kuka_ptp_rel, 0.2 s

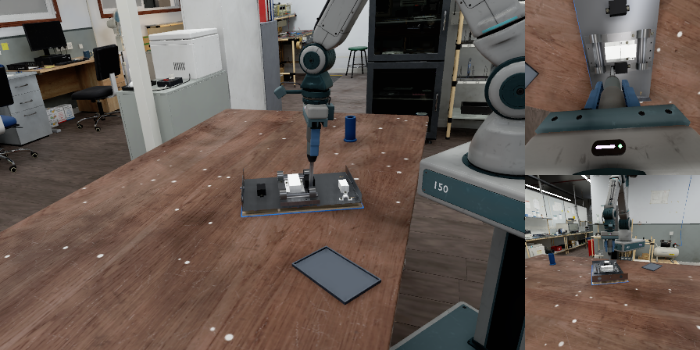R joints 63 25 3 123 0 28 -29, 274 -368 144, 5 -5 -100, -51 -86 2, 34. Torso joints 526. Base. Camera 864 394 497, -45 -80 -40, -85 52 -7

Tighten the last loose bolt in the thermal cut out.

PTP_REL {A1 0.01, A2 0.48, A3 -0.03, A4 0.03, A5 -0.01, A6 -0.51, A7 -0.03}
GRIP(0.1)
